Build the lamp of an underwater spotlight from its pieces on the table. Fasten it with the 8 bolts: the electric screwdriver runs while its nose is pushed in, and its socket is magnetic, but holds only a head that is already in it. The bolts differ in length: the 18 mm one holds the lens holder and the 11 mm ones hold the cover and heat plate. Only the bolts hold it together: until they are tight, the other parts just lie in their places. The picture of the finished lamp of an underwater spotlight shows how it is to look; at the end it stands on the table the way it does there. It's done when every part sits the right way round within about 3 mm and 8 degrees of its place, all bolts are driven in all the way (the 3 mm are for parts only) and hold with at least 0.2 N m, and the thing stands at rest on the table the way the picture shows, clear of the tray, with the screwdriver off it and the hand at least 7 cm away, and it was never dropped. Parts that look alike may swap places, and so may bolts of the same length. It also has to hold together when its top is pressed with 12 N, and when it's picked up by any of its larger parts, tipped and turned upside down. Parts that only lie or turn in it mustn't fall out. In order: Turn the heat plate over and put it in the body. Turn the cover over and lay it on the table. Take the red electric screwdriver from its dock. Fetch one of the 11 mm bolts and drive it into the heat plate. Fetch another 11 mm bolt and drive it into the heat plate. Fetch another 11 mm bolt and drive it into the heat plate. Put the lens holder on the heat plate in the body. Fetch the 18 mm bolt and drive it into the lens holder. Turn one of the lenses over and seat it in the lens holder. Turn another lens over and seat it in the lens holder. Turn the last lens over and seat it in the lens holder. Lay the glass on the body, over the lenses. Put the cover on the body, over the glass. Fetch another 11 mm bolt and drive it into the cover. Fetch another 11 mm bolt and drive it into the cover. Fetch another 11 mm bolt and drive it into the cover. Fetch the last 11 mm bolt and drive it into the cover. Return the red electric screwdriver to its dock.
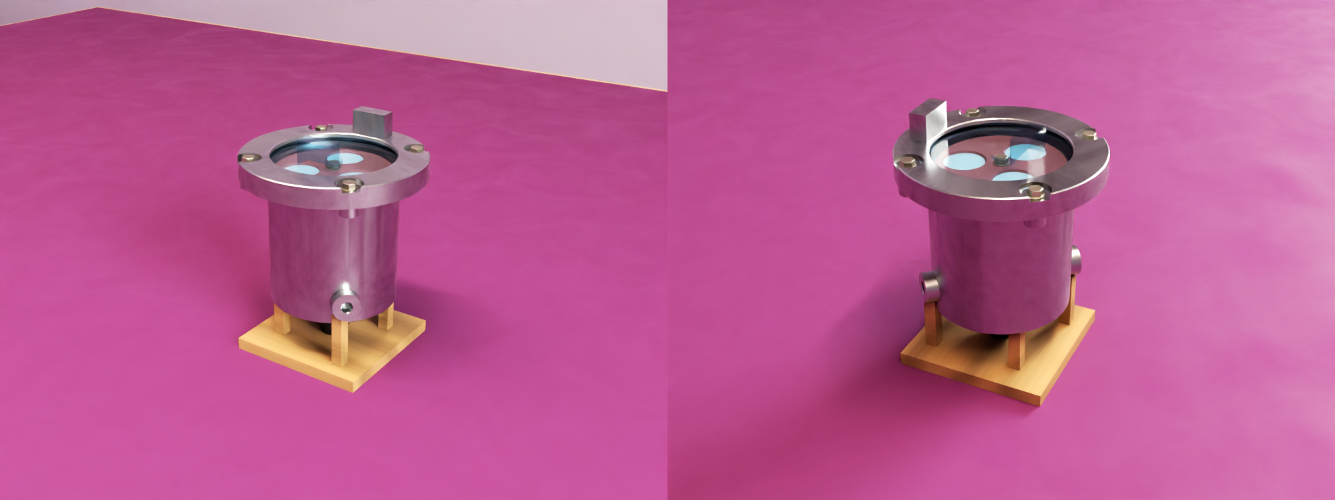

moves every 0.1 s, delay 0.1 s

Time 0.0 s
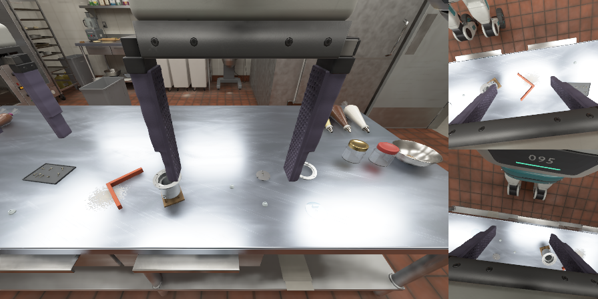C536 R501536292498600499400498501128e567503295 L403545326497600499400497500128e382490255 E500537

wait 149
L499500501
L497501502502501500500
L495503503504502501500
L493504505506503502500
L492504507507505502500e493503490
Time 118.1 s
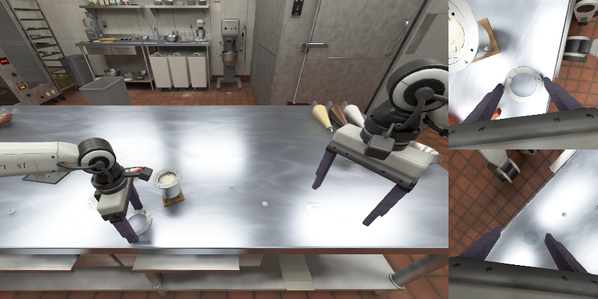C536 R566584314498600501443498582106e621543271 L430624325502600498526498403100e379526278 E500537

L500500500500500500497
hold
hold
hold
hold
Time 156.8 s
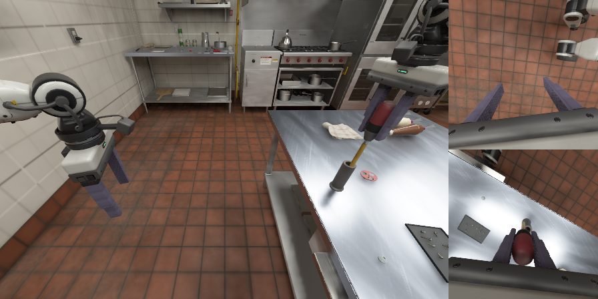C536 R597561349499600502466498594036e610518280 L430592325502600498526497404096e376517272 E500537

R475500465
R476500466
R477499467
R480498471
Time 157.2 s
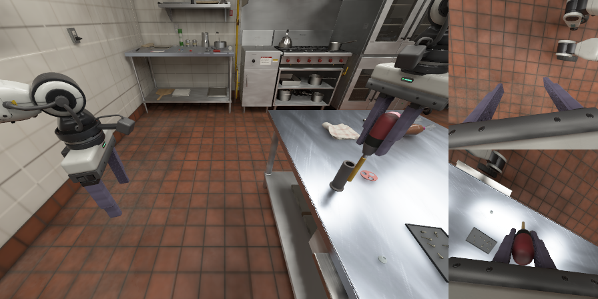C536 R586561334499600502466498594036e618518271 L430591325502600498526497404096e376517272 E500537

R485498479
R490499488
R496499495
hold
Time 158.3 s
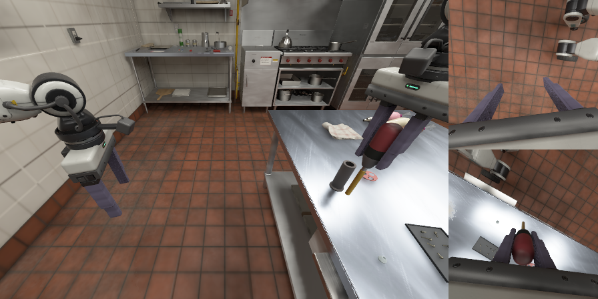C536 R579560324499600502466498594036e620519268 L430591325502600498526497404096e376517272 E500537

R503499497500501500500 L504500502500501500500 B500500491
R507499495500502500500 L507500504500502500500 B500500484
R509499494500503500500 L509500505500502500500 B500500478
R510499493500503500500 L510500505500503500500 B500500472
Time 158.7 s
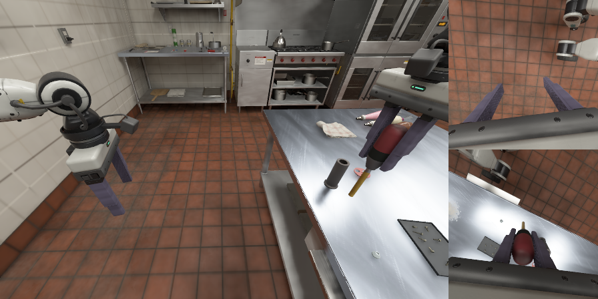C536 R581560323499600501468498595036e621519268 L432592327502600498524497403096e377517272 E500537

R510499492500502500500 L511500506500503500500 B500500467
R510499491500502500500 L510500506500502500500e509495508 B500500461
R510499492500503500500 L510500505500502500500 B500500455
R509499492499503500500e505500490 L510499505500503500500 B500500450
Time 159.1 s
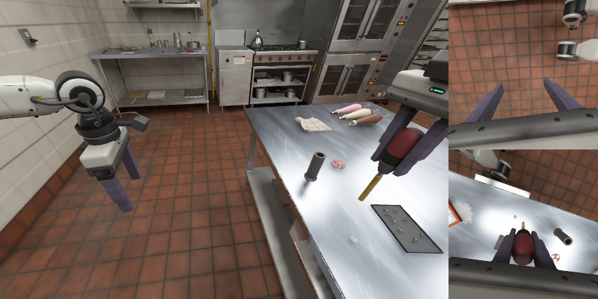C536 R586560319499600502472498596036e623520265 L437591329502600497521497402096e380515275 E500537

R508499493499502500500 L510500504500503500500 B500500446
R508499493500502500500 L508500504501502500500 B500500441
R508498493500502500500 L508499504501502500500 B500500437
R507498493500502500500 L508499504500502500500 B500500433
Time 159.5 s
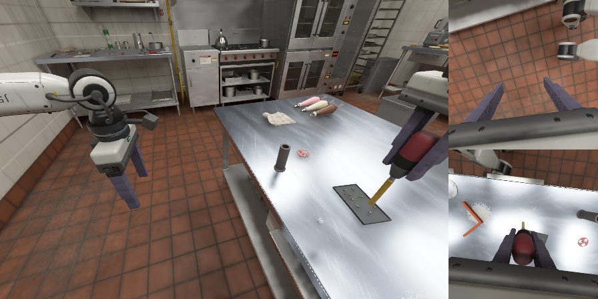C536 R589560316499600501476498597036e625521262 L441591331502600497517497401096e383515277 E500537

R506499494500502500500 L508500504500502500500 B500500429
R506499494500502500500 L507501503 B500500426
R505499495 L506500502501501500500 B500500424
R504499496500501500500 L505500502500502500500 B500500422
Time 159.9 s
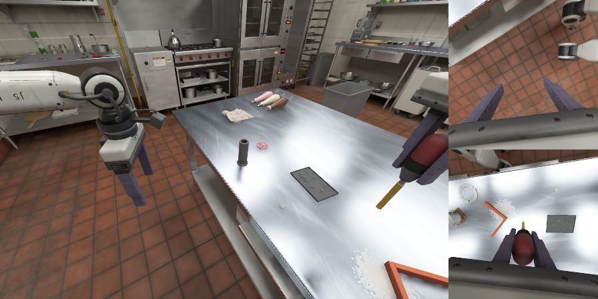C536 R592560313498600501479498598036e626522259 L444591333502600497514497401096e386514279 E500537

R504499496 L504500502 B500500420
R503499496500501500500 L504500501 B500500418
R502499497500501500500 L503499501501501500500 B500500417
R502499498 L502500501 B500500417
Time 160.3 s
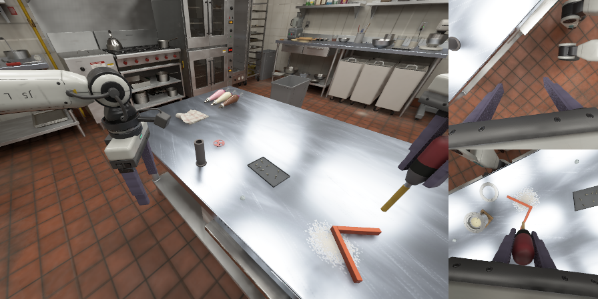C536 R594560312498600502480498598036e627523258 L446591333502600497513497401096e387514281 E500537

L501500501 B500500417
B500500418
R499499500 B500500419
L499500499 B500500420
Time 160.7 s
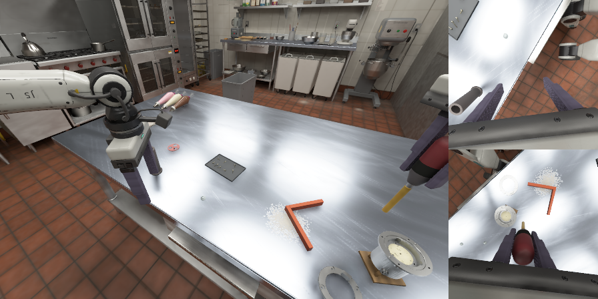C536 R594560311498600502480498598036e628523257 L447591334501600497512497401096e388514281 E500537

R498499501 L498500499500499499500 B500500422
R497499502 L497500498 B500500424
R496499503500499499500 L496500498500499500500 B500500427
R496499504 L495500498 B500500430
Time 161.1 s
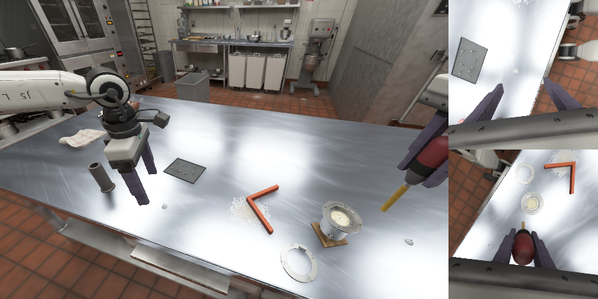C536 R593560312499600502480498598036e627523257 L446591333502600497513497401096e387514281 E500537

R495499504500499500500 L494500497501499500500 B500500434
R495499505500498501500 L493500497501498500500 B500500438
R494498505500498500500 L493500497500498500500 B500500442
R493499506500498500500 L493500497500498500500 B500500447
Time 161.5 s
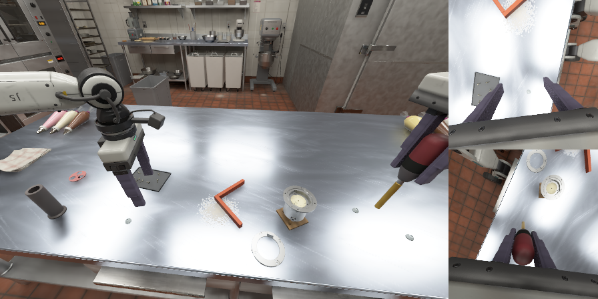C536 R591560314498600502477498597036e627522259 L443591332502600498515497401096e385515280 E500537

R493499506500498500500 L492500496500498500500 B500500452
R492498506500498500500 L491500495500498500500 B500500457
R492498507500498500500 L491500495500498500500 B500500462
R492499507500498500500 L490500495500498500500 B500500468
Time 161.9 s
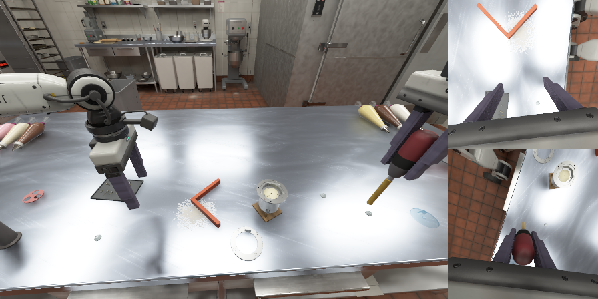C536 R588560317498600501474498597036e625521261 L440591330502600498518497402096e383515278 E500537

R491499507500498500500 L490500495500498500500 B500500474
R490499508500497500500 L489500495500497500500 B500500480
R489499508500497500500 L490500494500497500500e493498492 B500500486
R490499508500498499500 L490500494500497500500 B500500492
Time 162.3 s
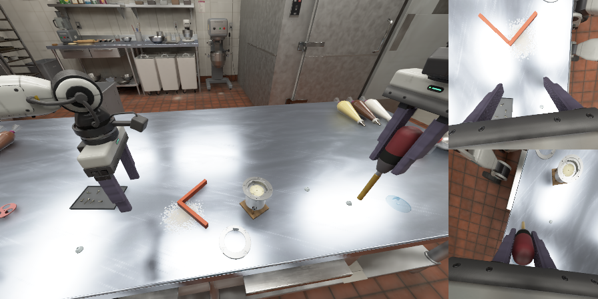C536 R584560321498600501471498596036e623520264 L435591328502600498522497403096e380516276 E500537

R490499507500498499500 L490500494500498500500
R491499506500497500500 L490500494500498500500
R493499505 L493500496500498500500
R496499503 L496500498
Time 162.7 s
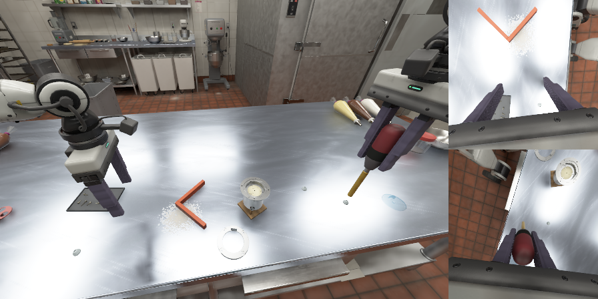C536 R580561324499600501467499594036e621519267 L431592326502600498526498403096e377517273 E500537

L498500499
hold
hold
hold
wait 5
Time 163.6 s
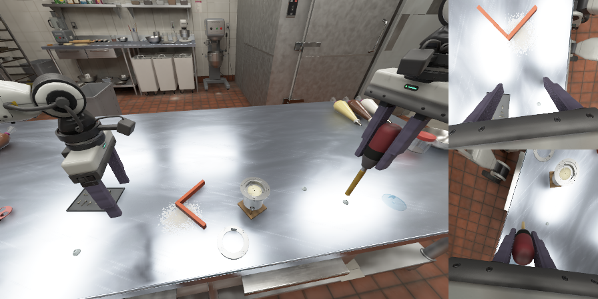C536 R579561324499600501467499594036e620519268 L430592325502600498526497403096e376517272 E500537

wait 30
L500498500
L500493500
L498488500500499500460
L493489501500494500460
L486494502500487500460
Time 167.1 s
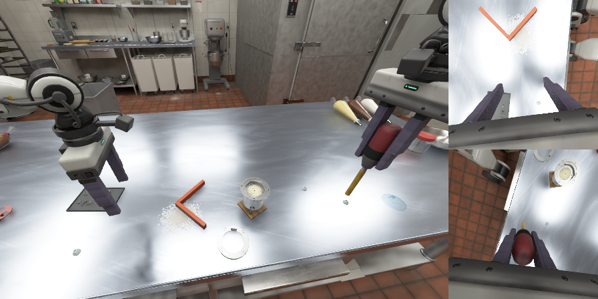C536 R579561324499600501467499594036e620519268 L430589325502600498527498404096e376516271 E500537

L479501504500480500500
L473507506500475500460
L469510506500473501460
L468511507500472501460
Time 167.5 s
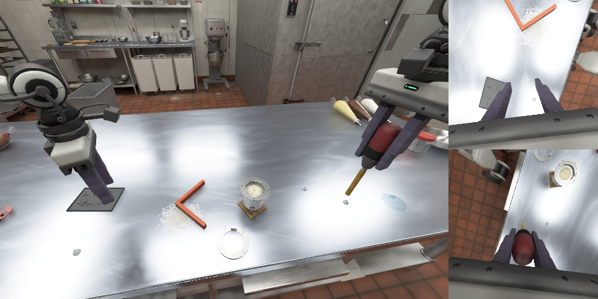C536 R579561324499600501467499594036e620519268 L421589327503600499553497415056e373518268 E500537

L468511507500471500460e494504491
L468511507500471500479
L468509507500472501500
L467511506500472501500
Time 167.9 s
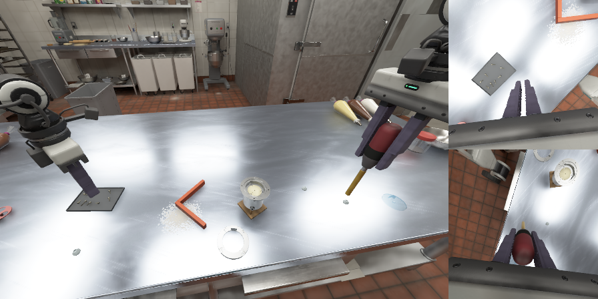C536 R579560324499600501467499594036e620518268 L406593330503600500584497446009e370520264 E500537

L466514507501472501500
L466516508501473501500
L472517506500479500500
L481517504500486500500
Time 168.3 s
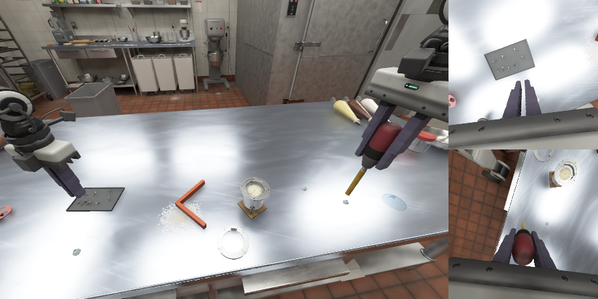C536 R579560324499600501467499594036e620518268 L391599333503600501599498486009e368524262 E500537

L490514502500493501500
L497510501
L501505500
hold
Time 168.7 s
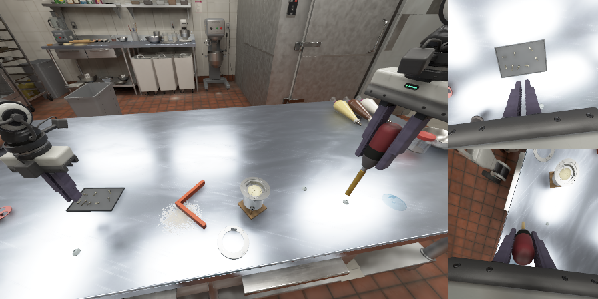C536 R579560324499600501467499594036e620518268 L386606334502600501600498500009e368526262 E500537

hold
hold
hold
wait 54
R497498501 L500498500
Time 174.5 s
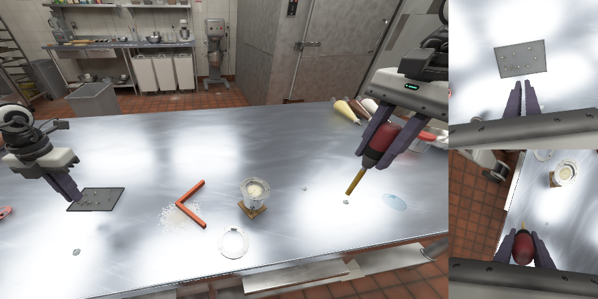C536 R579560324499600501467499594036e620518268 L386606334502600501600498499009e368526262 E500537

R491495502500502500500 L500491500
R482492503500504500500e491489509 L500488502e501493500
R470488505500506500500e484481512 L499491504
R461487507500508500500 L497499508
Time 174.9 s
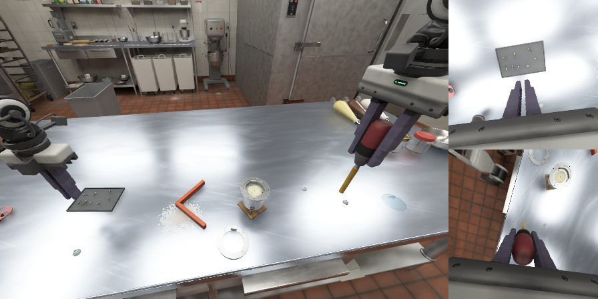C536 R573559325499600501471499596036e618517270 L386603335502600501600498500009e368525262 E500537

R455487509501509500500 L495510514500501500500
R452488509501510500500e470483522 L494520520499502500500
R451491508500510500500 L493527525499503500500
R451494508500509501500 L493529526
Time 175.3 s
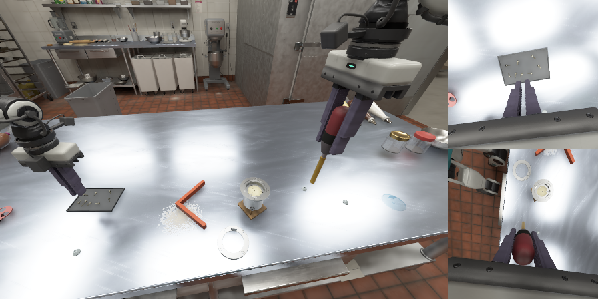C536 R553553329499600501485499599036e606509279 L384608342502600500600498497009e372526268 E500537

R452495508501509501500 L495526519500501500500
R453497507501510500500 L497521511
R452501507500510500500e462491514 L498515505501501500500
R451505508500509501500 L499509502
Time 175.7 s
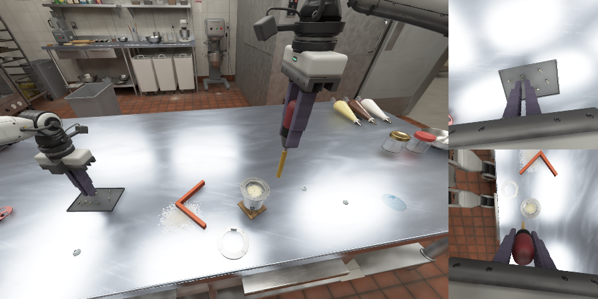C536 R531552332500600501500499600036e590504288 L382619349502600499600497496009e378531278 E500537

R452508508501508501500
R455511508501508500500 L500500500
R458514508501507500500
R463515507501505501500
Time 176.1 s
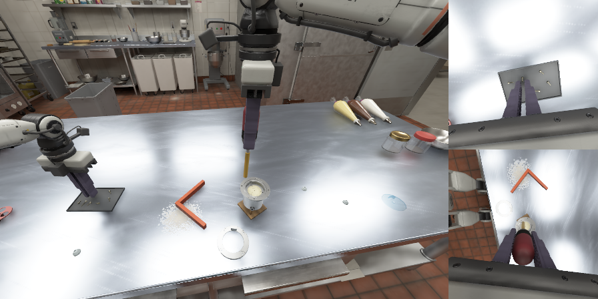C536 R511557336500600501513499599036e572503294 L382621349502600499600498495009e378532278 E500537

R474512505501504501500 L500500500
R485507504
R494503502500501500500
R499500500
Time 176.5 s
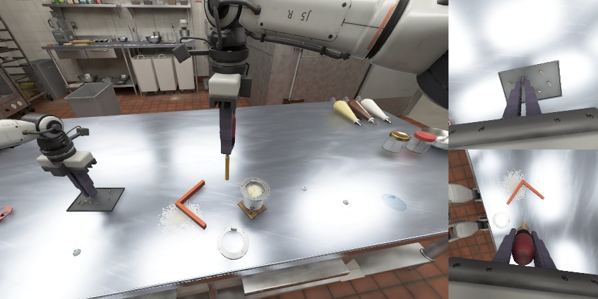C536 R500562338499600502518498598036e561506297 L382621349502600500600498495009e378532278 E500537

hold
hold
hold
hold
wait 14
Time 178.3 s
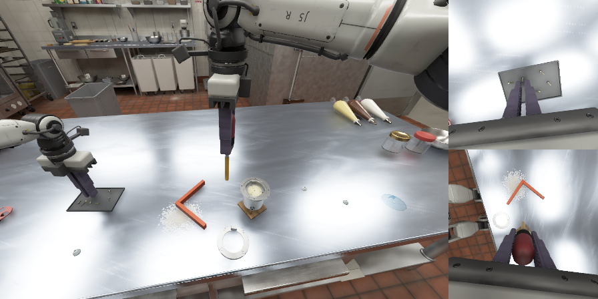C536 R500562338500600502519498598036e561506297 L382621349502600500600498495009e378532278 E500537

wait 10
L500502500500501500500
L500504500500503500500
L500505500500503500500
L500505500
L500505499500501500500
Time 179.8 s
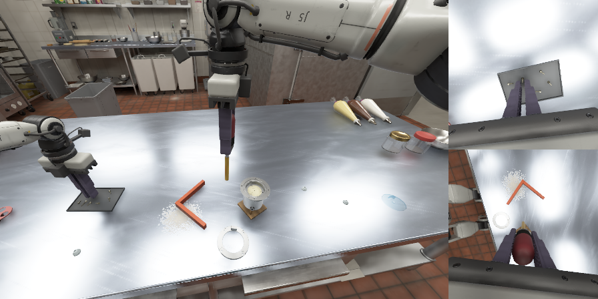C536 R500562338500600502519498598036e561506297 L382622349502600499600498492009e378532278 E500537

L500504499
L500503500
L500501500
hold
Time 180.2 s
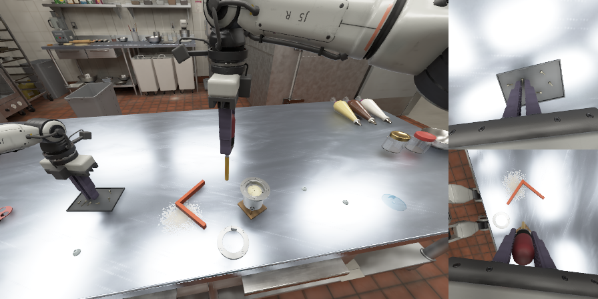C536 R500562338500600502519498598036e561506297 L382624349502600499600498491009e378533279 E500537

hold
L500501500500500500491
hold
hold
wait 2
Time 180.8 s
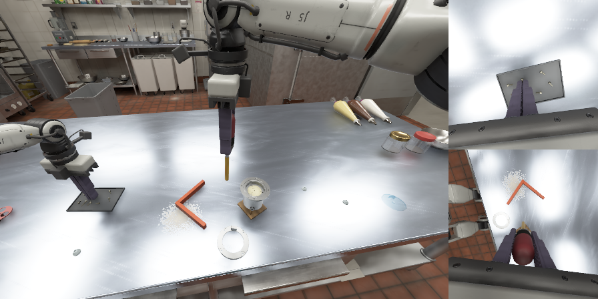C536 R500562338500600502519498598036e561506297 L382624349502600499600497491002e378533279 E500537

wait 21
L500496500
L501489499
L510485499500504496500
L522485498500510490500
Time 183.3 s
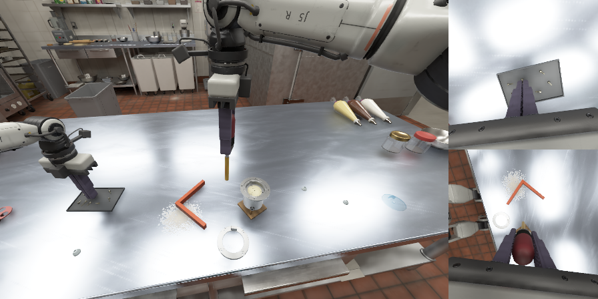C536 R500562338500600502519498598036e561506297 L382622349502600499600498491002e378532278 E500537

L535488497501515484500e496499495
L545490496503519480500
L549492497505520478500
L549494497507520478500
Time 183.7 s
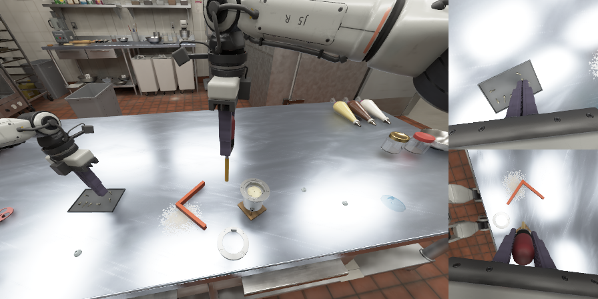C536 R500563338500600502519498598036e561506298 L397618348524597499592477470002e376533276 E500537

L550494497509520478500
L551493496510519478500
L551493495512518478500
L552492495514518478500
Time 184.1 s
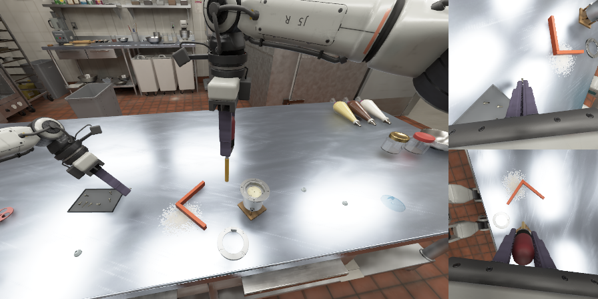C536 R500563338500600502519498598036e561506298 L419615347554584498567456440002e375539275 E500537

L552492495515516478500e500515500
L554493495516515479500
L554493495517513480500
L553495496517512480500
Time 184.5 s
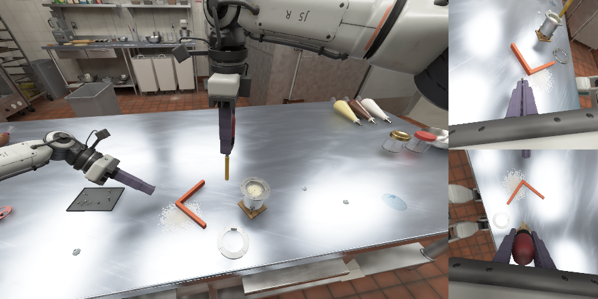C536 R500561338500600502519499598036e561506297 L443610344578563498533456417002e375544274 E500537

L553497496517510481500
L553498495517508483500
L552498494517507485500
L550499495516506486500e516524508
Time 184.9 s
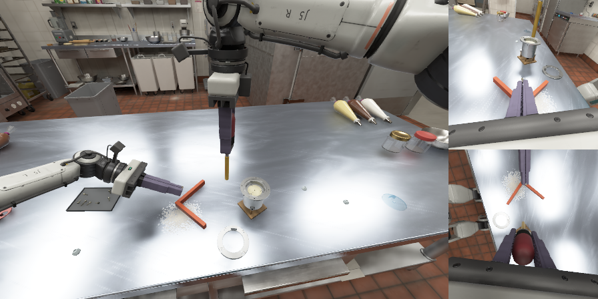C536 R500561338500600502519498598036e561506297 L467608342592540497508474404002e379556276 E500537

L545500497514504488500
L540500498511503491500
L534501498508502494500
L528502498505500496500
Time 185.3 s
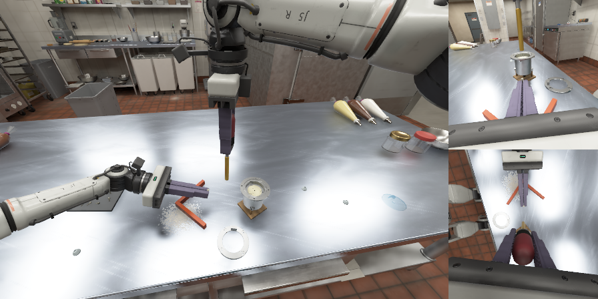C536 R500561338500600502519498598036e561506297 L488607341597523496498494400002e386566279 E500537

L520503498502500498500
L514503499
L510502500
L507502500
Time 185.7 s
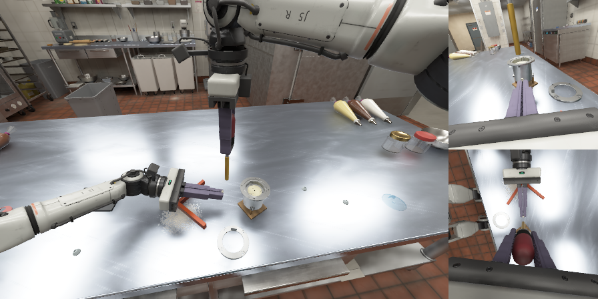C536 R500561338500600502519498598036e561506297 L498608340598519496497499400002e391570281 E500537

L504501499
hold
L500500500
hold
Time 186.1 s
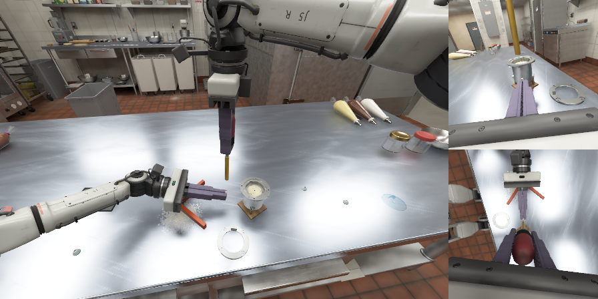C536 R500561338500600502519498598036e561506297 L500609340598519497497498400002e392571282 E500537

hold
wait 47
R500500500
R500505500
R500512500
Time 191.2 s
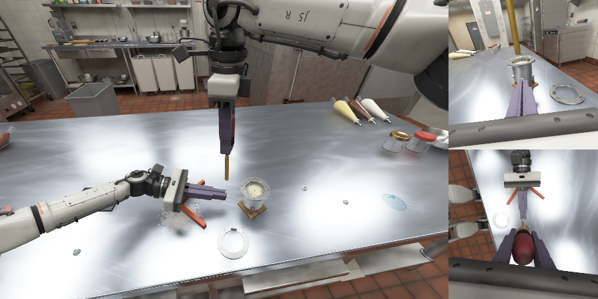C536 R500562338500600502519498598036e561506297 L500609340598519497497498400002e392571282 E500537

R500520500
R499525499
R499522499
R500515500
